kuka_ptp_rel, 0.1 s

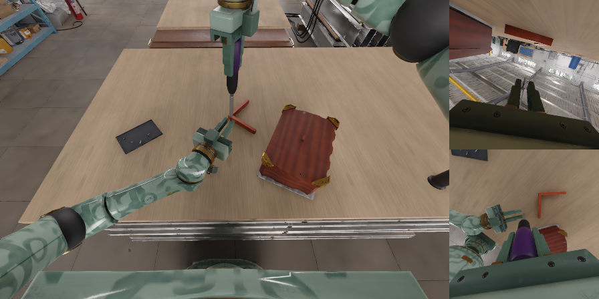R joints 113 5 -88 62 142 -123 39, 570 -21 292, 0 -1 -100, 87 -50 0, 34. L joints 38 24 -66 102 -43 -40 -82, 554 -11 107, 87 -50 -1, 50 87 0, 14. Torso joints 267. Base. Head 0 56. Camera 168 0 529, 56 0 -83, 0 -100 0

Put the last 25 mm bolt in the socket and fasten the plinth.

R: PTP_REL {A1 -0.04, A2 0.00, A3 0.01, A4 -0.08, A5 -0.02, A6 0.00, A7 -0.07}
R: GRIP(24.4)
L: PTP_REL {A1 0.34, A2 3.04, A3 -0.03, A4 3.62, A5 9.69, A6 -2.38, A7 -2.83}
